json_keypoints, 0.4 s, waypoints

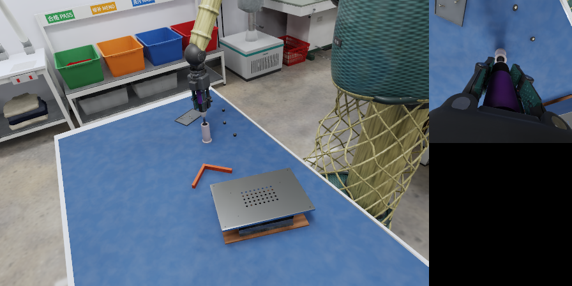R 752 -50 206, 0 -1 -100, -80 60 0, 34. Base. Camera 724 1043 831, -1 -79 -61, -99 8 -9
{"arm": {"points": [751.9, -49.2, 325.7, 773.4, -66.3, 205.8, 730.1, -33.4, 205.7]}, "base": [0.0, 0.0, 0.000]}

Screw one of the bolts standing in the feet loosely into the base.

{"arm": {"points": [748.8, -68.3, 403.1, 766.0, -83.2, 283.2, 731.4, -54.9, 283.1]}}
